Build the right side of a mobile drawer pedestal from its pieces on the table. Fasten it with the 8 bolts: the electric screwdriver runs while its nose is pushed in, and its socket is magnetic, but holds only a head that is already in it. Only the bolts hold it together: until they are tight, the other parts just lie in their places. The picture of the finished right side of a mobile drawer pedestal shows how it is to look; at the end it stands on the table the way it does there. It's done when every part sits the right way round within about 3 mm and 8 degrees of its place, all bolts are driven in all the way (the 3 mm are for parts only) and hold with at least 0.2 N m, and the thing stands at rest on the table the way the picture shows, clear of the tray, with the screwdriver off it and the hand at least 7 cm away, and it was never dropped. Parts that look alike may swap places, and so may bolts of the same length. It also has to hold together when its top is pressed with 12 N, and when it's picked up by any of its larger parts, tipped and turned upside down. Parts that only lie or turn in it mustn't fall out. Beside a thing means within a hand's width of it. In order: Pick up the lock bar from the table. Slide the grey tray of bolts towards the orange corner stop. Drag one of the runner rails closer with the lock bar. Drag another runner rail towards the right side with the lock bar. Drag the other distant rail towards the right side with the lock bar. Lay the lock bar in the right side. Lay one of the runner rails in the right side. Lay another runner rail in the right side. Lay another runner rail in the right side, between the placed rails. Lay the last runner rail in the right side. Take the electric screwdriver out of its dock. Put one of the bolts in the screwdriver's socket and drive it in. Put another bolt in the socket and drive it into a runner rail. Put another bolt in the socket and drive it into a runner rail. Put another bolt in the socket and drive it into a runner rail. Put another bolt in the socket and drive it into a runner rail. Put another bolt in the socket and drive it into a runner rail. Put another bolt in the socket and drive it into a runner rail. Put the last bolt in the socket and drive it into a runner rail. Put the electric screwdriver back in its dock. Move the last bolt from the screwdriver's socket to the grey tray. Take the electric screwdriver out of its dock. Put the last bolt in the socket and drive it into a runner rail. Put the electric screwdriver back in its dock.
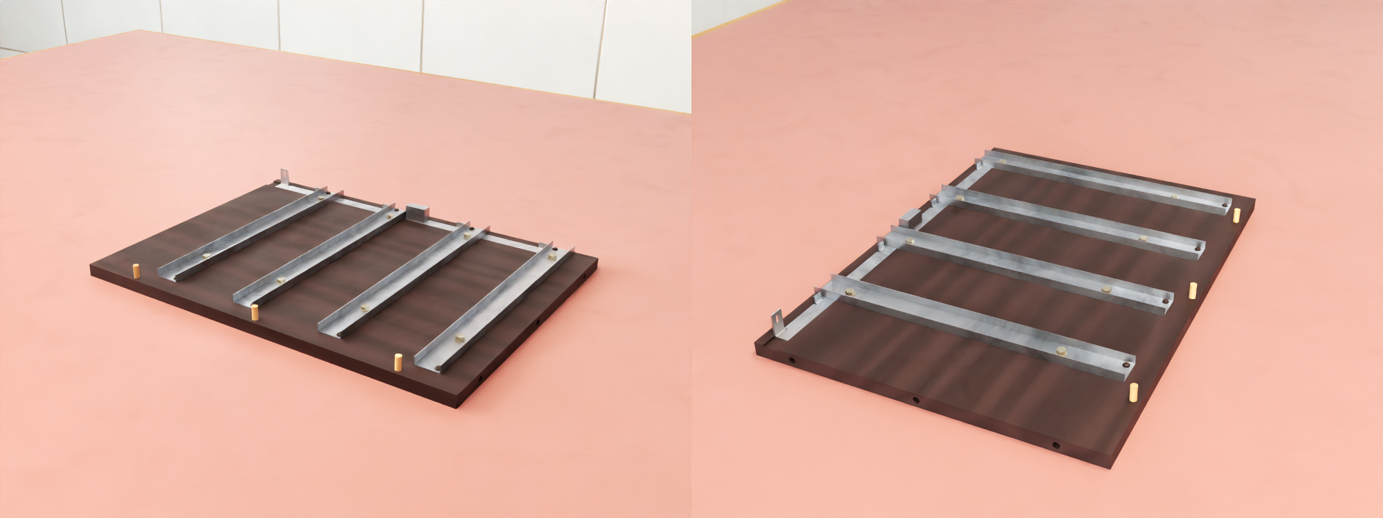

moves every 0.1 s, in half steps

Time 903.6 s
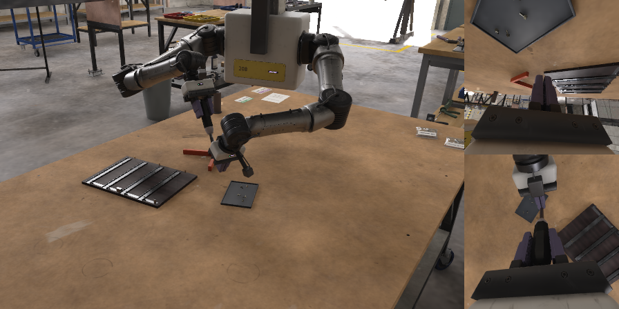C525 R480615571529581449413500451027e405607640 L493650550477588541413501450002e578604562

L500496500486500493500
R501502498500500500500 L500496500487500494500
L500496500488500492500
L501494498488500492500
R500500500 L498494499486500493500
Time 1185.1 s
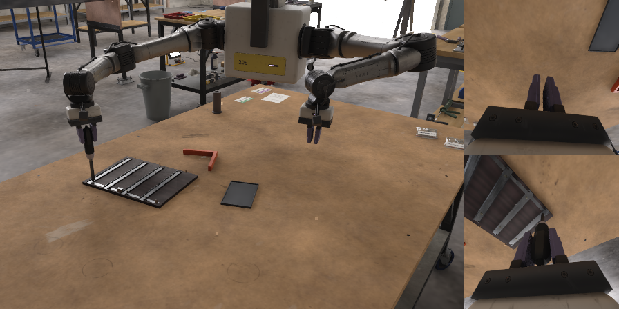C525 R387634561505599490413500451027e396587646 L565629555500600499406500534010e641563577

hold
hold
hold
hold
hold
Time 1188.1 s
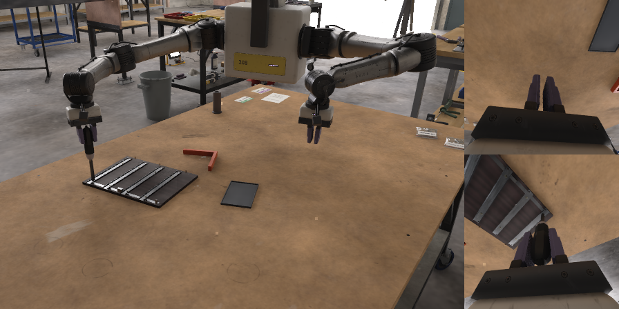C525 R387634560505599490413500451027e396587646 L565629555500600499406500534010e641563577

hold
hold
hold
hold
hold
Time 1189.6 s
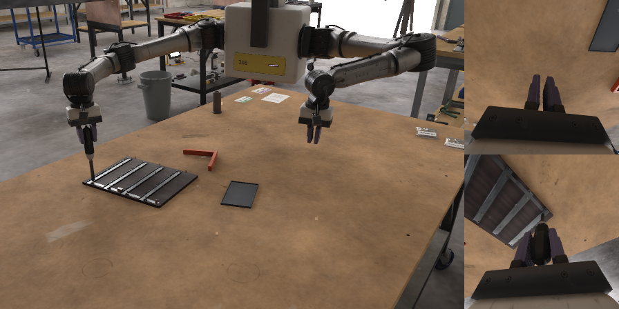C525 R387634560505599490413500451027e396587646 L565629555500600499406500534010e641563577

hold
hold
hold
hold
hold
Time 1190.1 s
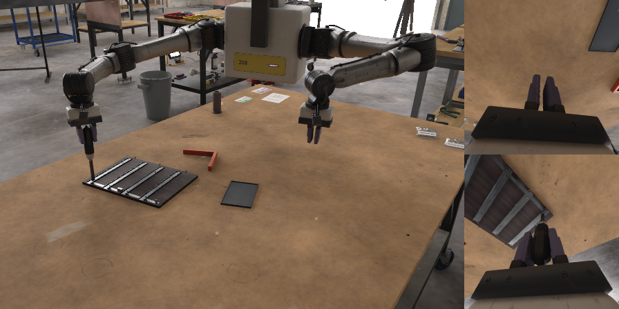C525 R387634561505599490413500451027e396587646 L565629555500600499406500534010e641563577

hold
hold
hold
hold
hold
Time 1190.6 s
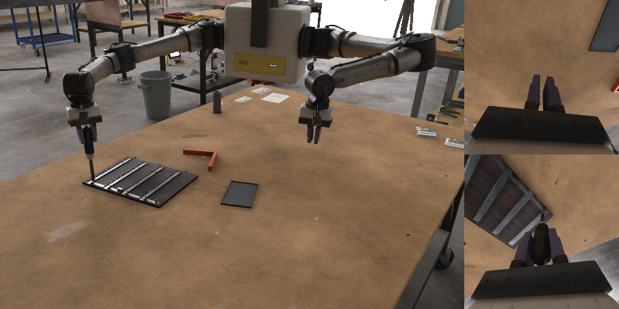C525 R387634561505599490413500451027e396587646 L565629555500600499406500534010e641563577

hold
hold
hold
hold
hold
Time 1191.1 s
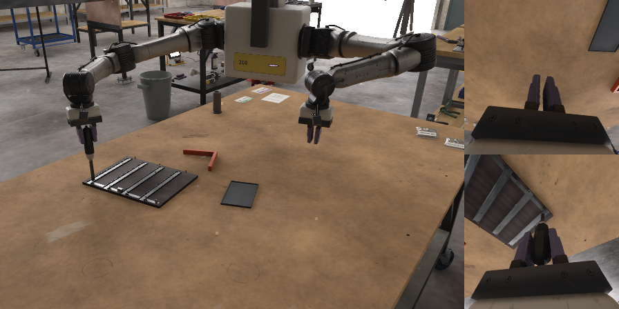C525 R387634561506599490413500451027e396587646 L565629555500600499406500534010e641563577

hold
hold
hold
hold
hold
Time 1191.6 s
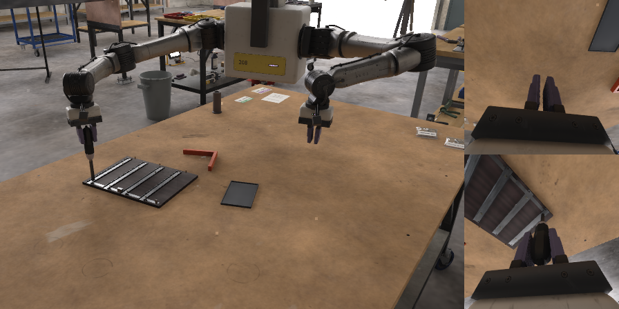C525 R387634561505599490413500451027e396587646 L565629555500600499406500534010e641563577

hold
hold
hold
hold
hold
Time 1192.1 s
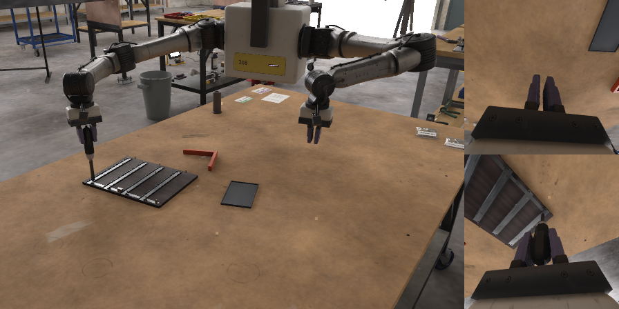C525 R387634561505599490413500451027e396587646 L565629555500600499406500534010e641563577

hold
hold
hold
hold
hold
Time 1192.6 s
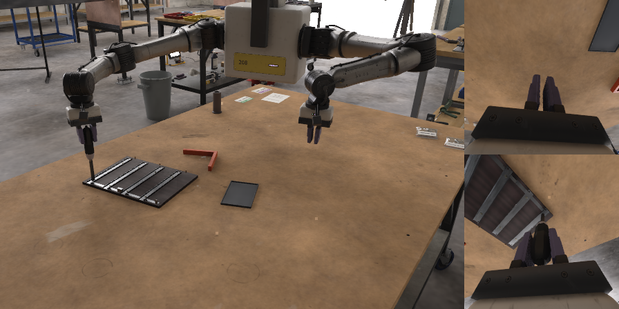C525 R387634560505599490413500451027e396587646 L565629555500600499406500534010e641563577

hold
hold
hold
hold
hold
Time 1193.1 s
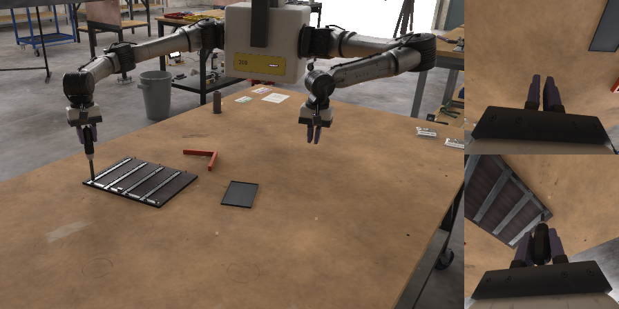C525 R387634560505599490413500451027e396587646 L565629555500600499406500534010e641563577

hold
hold
hold
hold
hold
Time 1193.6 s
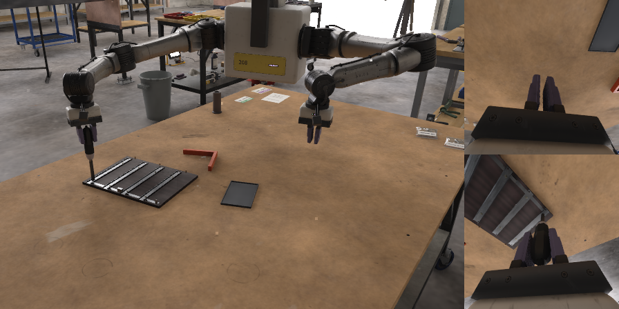C525 R387634561505599490413500451027e396587646 L565629555500600499406500534010e641563577

R498510504
R498508504
R497506505
R497506505
hold
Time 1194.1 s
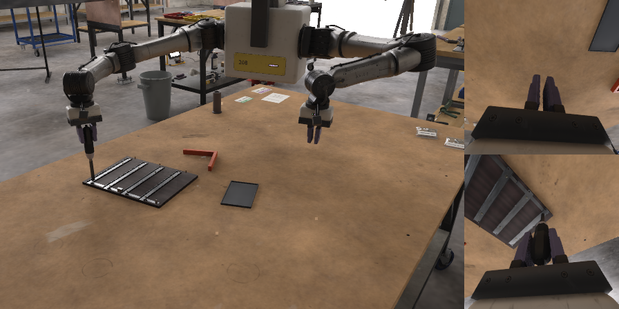C525 R387634561505599490413500451027e396587646 L565629555500600499406500534010e641563577

R498508504
hold
hold
hold
hold
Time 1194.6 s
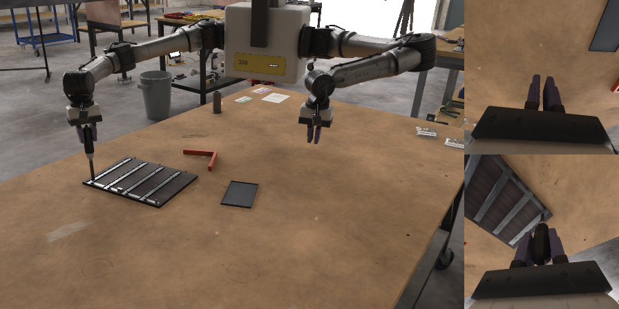C525 R387634560505599490413500451027e396587646 L565629555500600499406500534010e641563577

hold
hold
hold
hold
hold
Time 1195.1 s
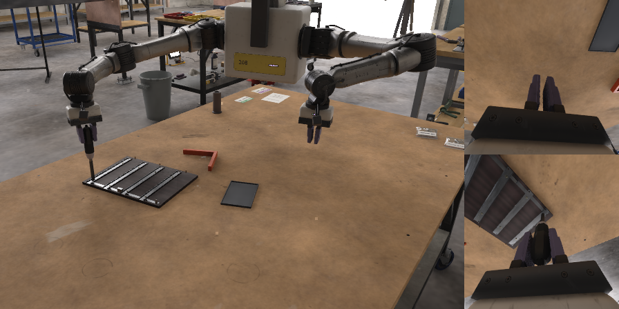C525 R387634560505599490413500451027e396587646 L565629555500600499406500534010e641563577

hold
hold
hold
hold
hold
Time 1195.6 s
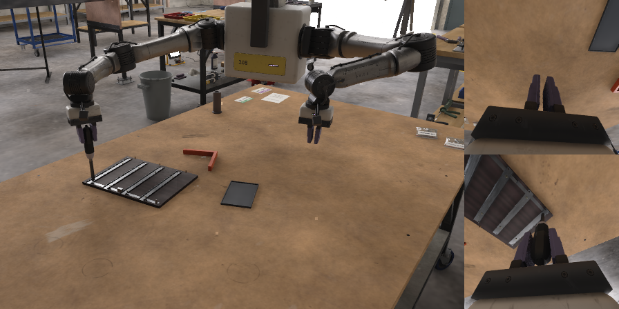C525 R387634560505599490413500451027e396587646 L565629555500600499406500534010e641563577

hold
hold
hold
hold
hold
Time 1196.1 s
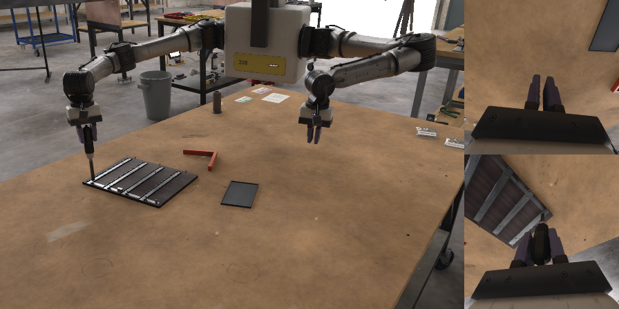C525 R387634560505599490413500451027e396587646 L565629555500600499406500534010e641563577

hold
hold
hold
hold
hold
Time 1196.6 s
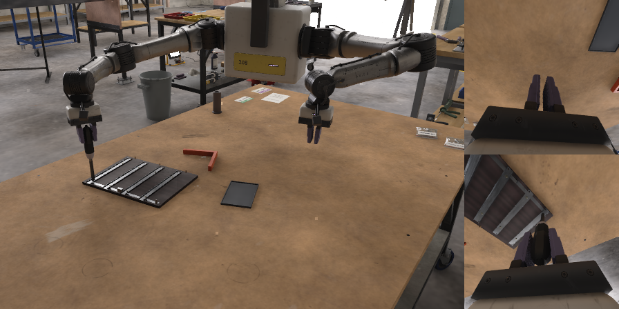C525 R387634560505599490413500451027e396587646 L565629555500600499406500534010e641563577

hold
hold
hold
hold
hold
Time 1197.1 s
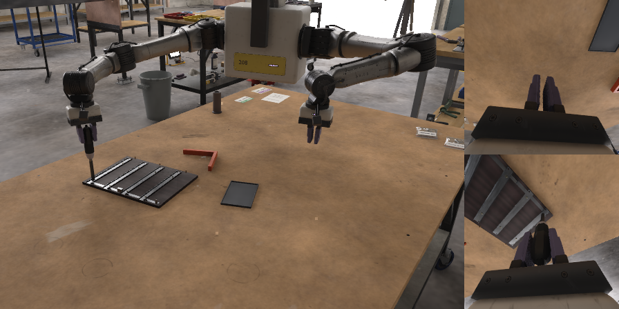C525 R387634560505599490413500451027e396587646 L565629555500600499406500534010e641563577

hold
hold
hold
hold
hold
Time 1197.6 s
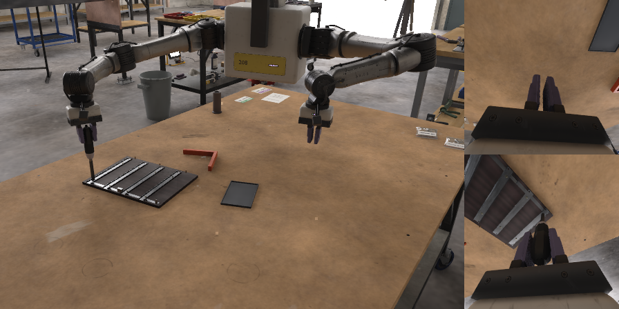C525 R387634560505599490413500451027e396587646 L565629555500600499406500534010e641563577

hold
hold
hold
hold
hold
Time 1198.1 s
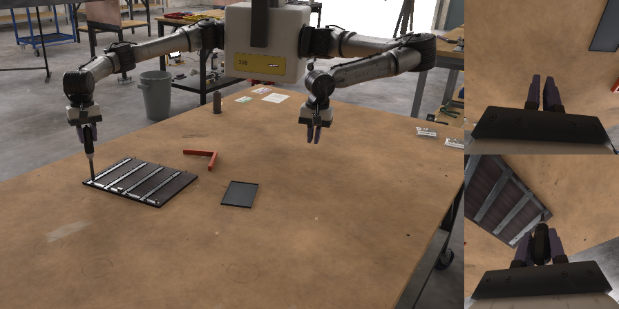C525 R387634560505599490413500451027e396587646 L565629555500600499406500534010e641563577

hold
hold
hold
hold
hold
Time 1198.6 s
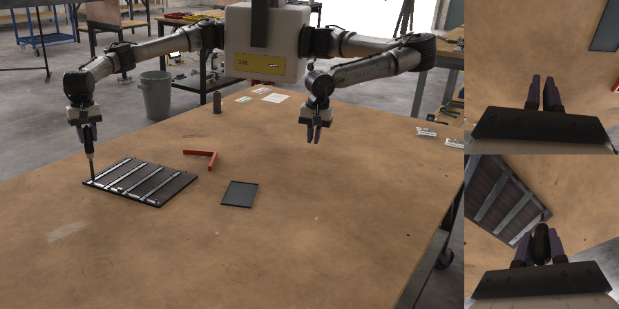C525 R387634560505599490413500451027e396587646 L565629555500600499406500534010e641563577

hold
hold
hold
hold
hold
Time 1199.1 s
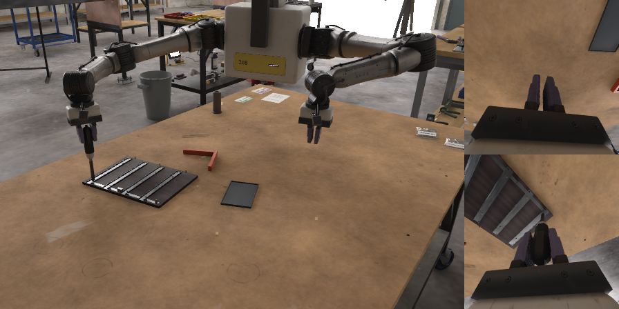C525 R387634560505599490413500451027e396587646 L565629555500600499406500534010e641563577

hold
hold
hold
hold
hold
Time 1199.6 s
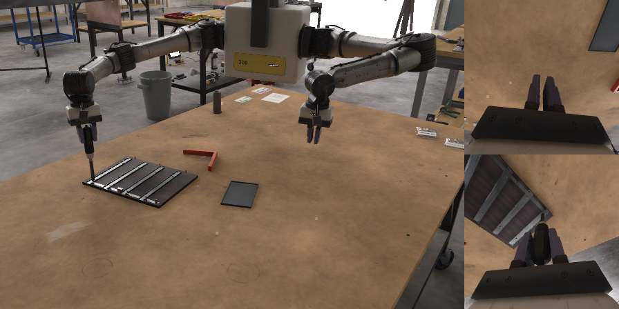C525 R387634560505599490413500451027e396587646 L565629555500600499406500534010e641563577

hold
hold
hold
hold
hold
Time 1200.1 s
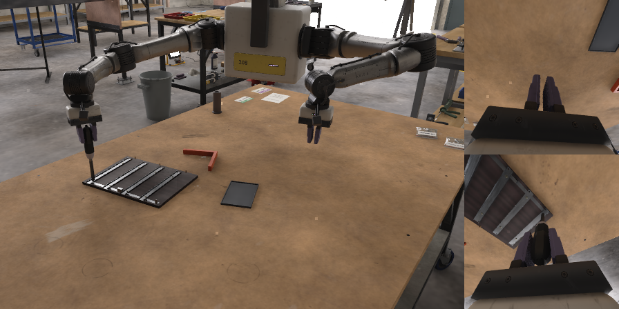C525 R387634560505599490413500451027e396587646 L565629555500600499406500534010e641563577

hold
hold
hold
hold
hold
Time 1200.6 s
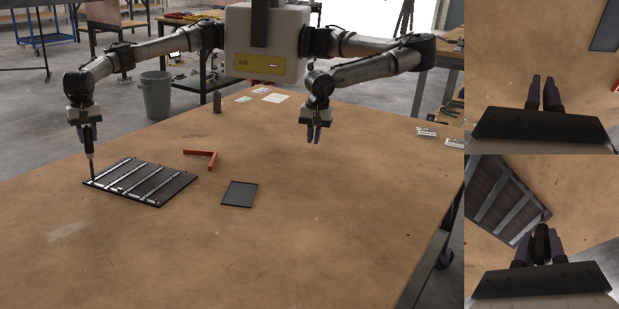C525 R387634561505599490413500451027e396587646 L565629555500600499406500534010e641563577

hold
hold
hold
hold
hold
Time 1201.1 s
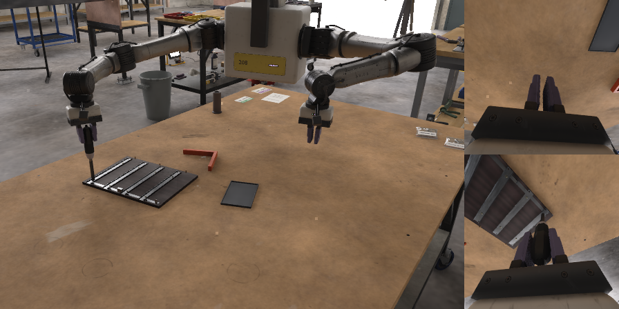C525 R387634560505599490413500451027e396587646 L565629555500600499406500534010e641563577

hold
hold
hold
hold
hold
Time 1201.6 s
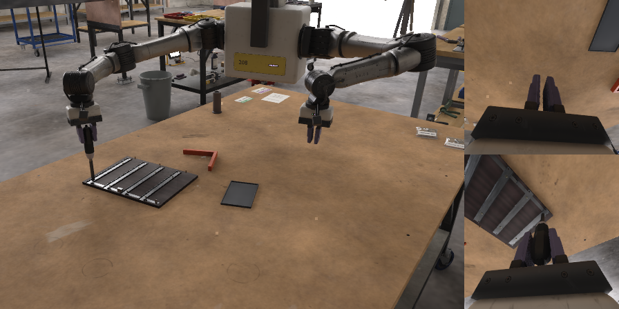C525 R387634560505599490413500451027e396587646 L565629555500600499406500534010e641563577

hold
hold
hold
R498506504
R498504504497500501500
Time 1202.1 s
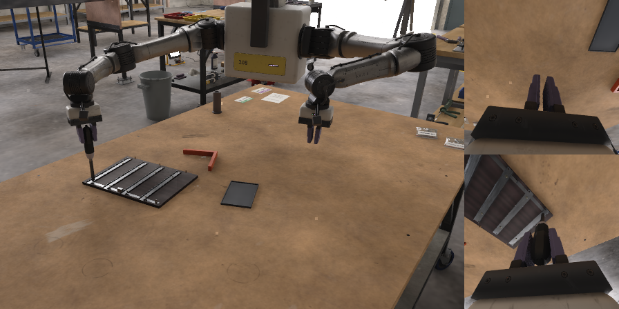C525 R387634560505599490413500451027e396587646 L565629555500600499406500534010e641563577

R497504505496500500500
R496502503
R496502503496500500500
R497500501
hold
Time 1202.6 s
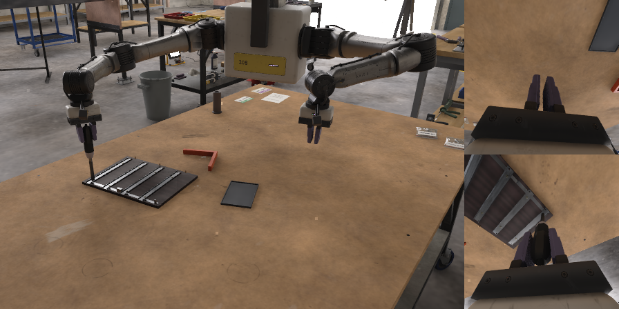C525 R387633561506599489413499450027e396587647 L565629555500600499406500534010e641563577

hold
R500500500495500497500
hold
R500500500
hold
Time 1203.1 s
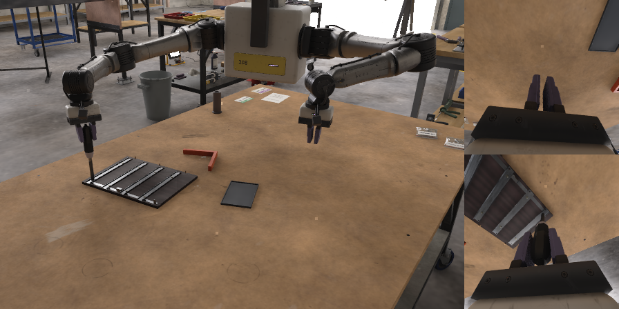C525 R387633561506599489413500451027e396587647 L565629555500600499406500534010e641563577

hold
hold
hold
hold
hold
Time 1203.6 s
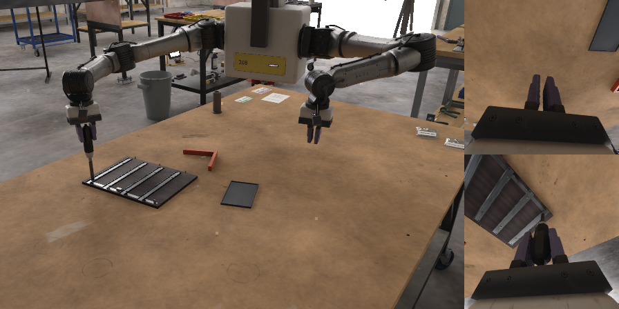C525 R387633561506599489413500450027e396587647 L565629555500600499406500534010e641563577

hold
hold
hold
hold
hold
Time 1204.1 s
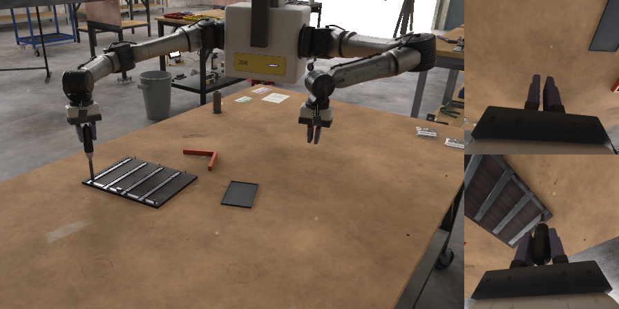C525 R387633561506599489413500451027e396587647 L565629555500600499406500534010e641563577

hold
hold
hold
hold
hold
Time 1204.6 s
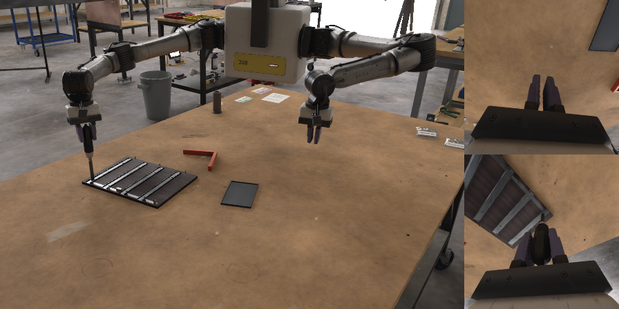C525 R387633561506599489413500451027e396587647 L565629555500600499406500534010e641563577

hold
hold
hold
hold
hold
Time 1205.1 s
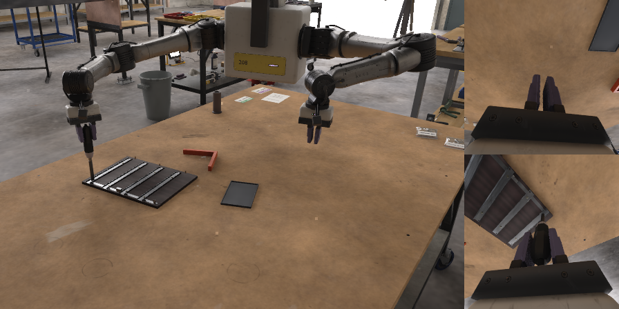C525 R387633561506599489413500451027e396587647 L565629555500600499406500534010e641563577

hold
hold
hold
hold
hold
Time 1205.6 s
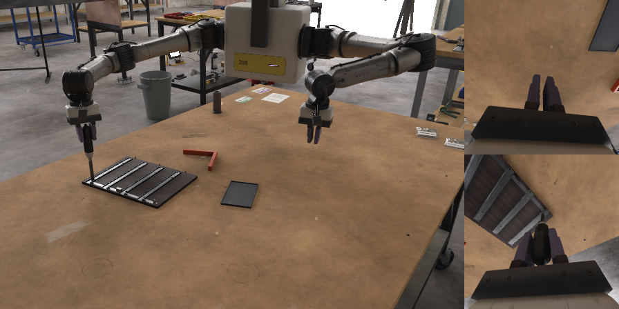C525 R387633561506599489413500451027e396587647 L565629555500600499406500534010e641563577

hold
hold
hold
hold
hold
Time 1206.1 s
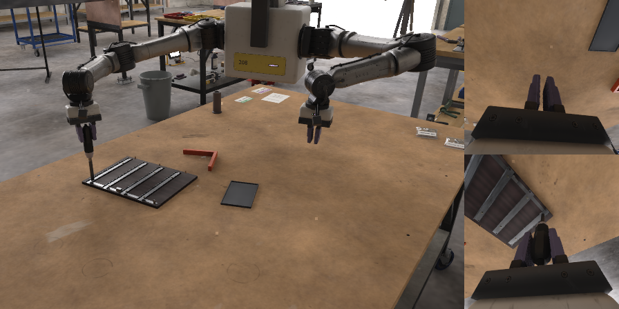C525 R387633561506599489413500451027e396587647 L565629555500600499406500534010e641563577

hold
hold
hold
hold
hold
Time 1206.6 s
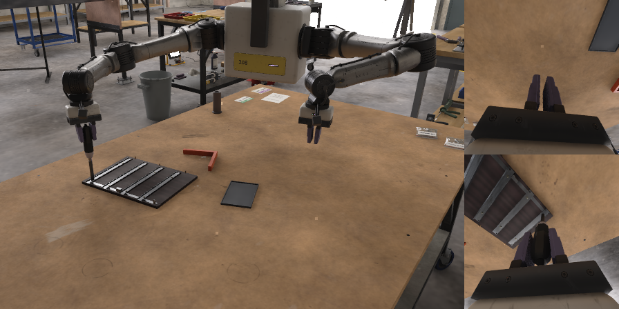C525 R387633561506599489413500451027e396587647 L565629555500600499406500534010e641563577

hold
hold
hold
R500502500
R502504501
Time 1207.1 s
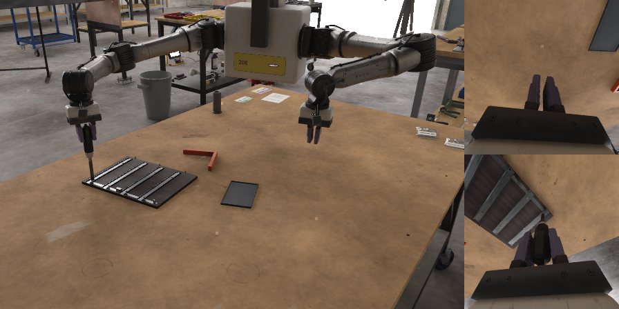C525 R387633561506599489413500451027e396587647 L565629555500600499406500534010e641563577

R502506501
R502508501
R502510501
hold
hold
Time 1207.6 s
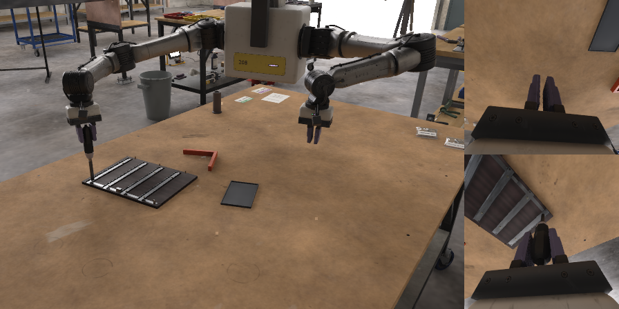C525 R387634561506599489413499450027e396587647 L565629555500600499406500534010e641563577

R502508501
hold
hold
hold
hold
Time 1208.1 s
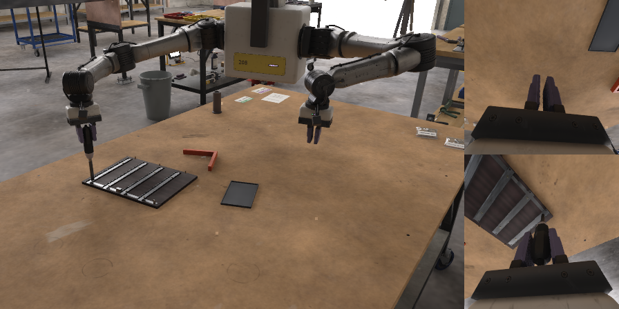C525 R387634561506599489413500451027e396587647 L565629555500600499406500534010e641563577

hold
hold
hold
hold
hold
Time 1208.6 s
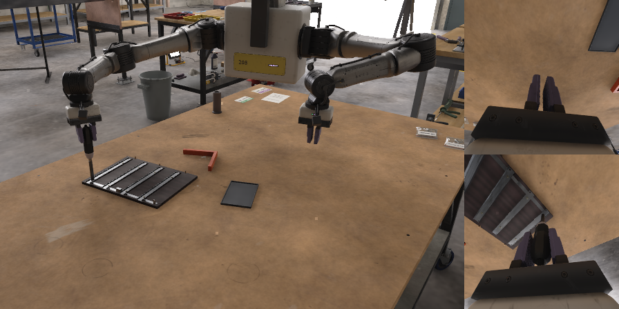C525 R387634561506599489413500451027e396587647 L565629555500600499406500534010e641563577

hold
hold
hold
hold
hold
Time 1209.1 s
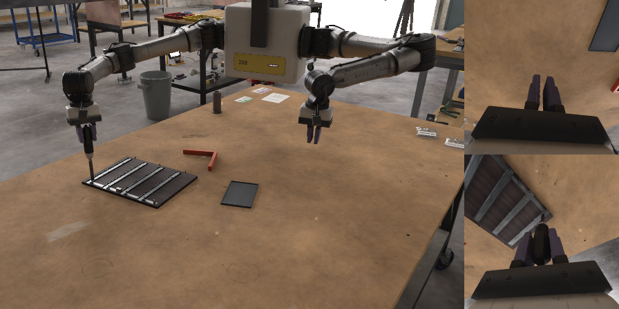C525 R387634561506599488413500451027e396587647 L565629555500600499406500534010e641563577

hold
hold
hold
hold
hold
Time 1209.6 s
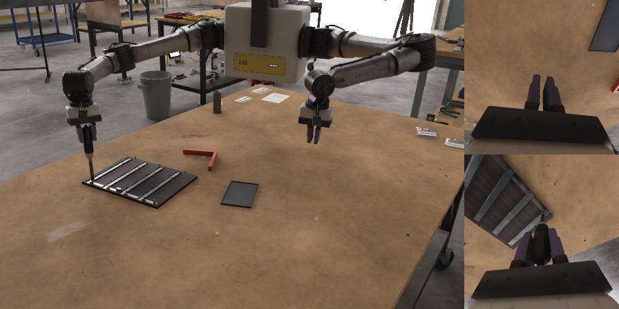C525 R387634561506599488413500451027e396587647 L565629555500600499406500534010e641563577

hold
hold
hold
hold
hold
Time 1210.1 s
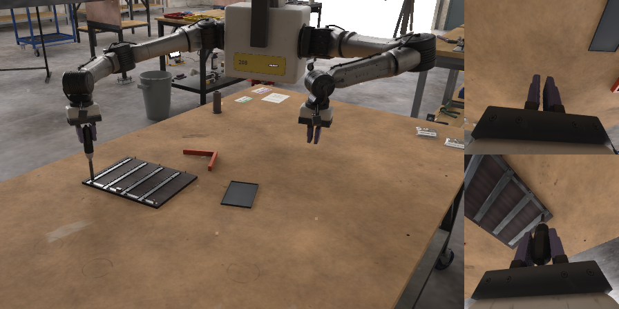C525 R387634561506599488413500451027e396587647 L565629555500600499406500534010e641563577

hold
hold
hold
hold
hold
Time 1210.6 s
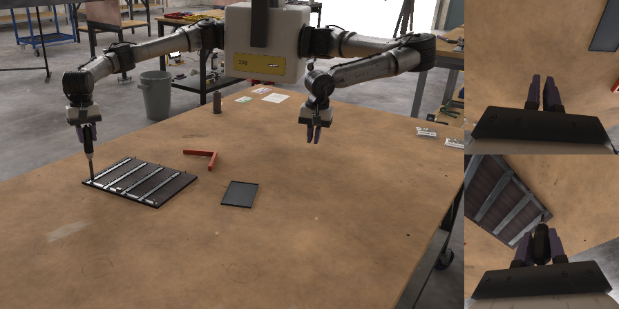C525 R387634561506599488413500451027e396587647 L565629555500600499406500534010e641563577

hold
hold
hold
hold
hold
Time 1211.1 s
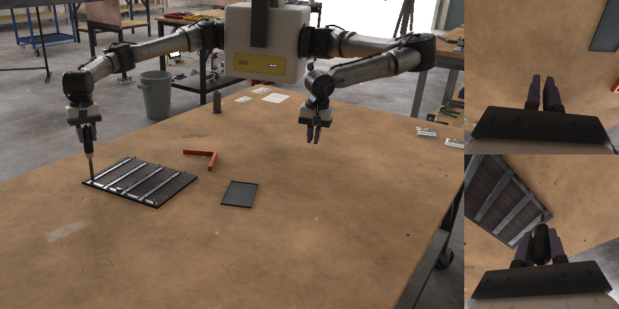C525 R387634561506599488413500451027e396587647 L565629555500600499406500534010e641563577

hold
hold
hold
hold
hold
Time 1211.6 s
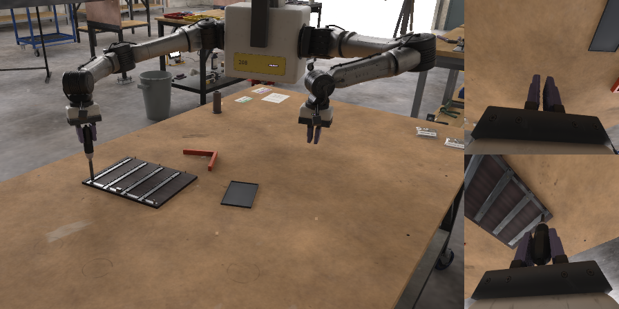C525 R387634561506599488413500451027e396587647 L565629555500600499406500534010e641563577

hold
hold
hold
hold
hold
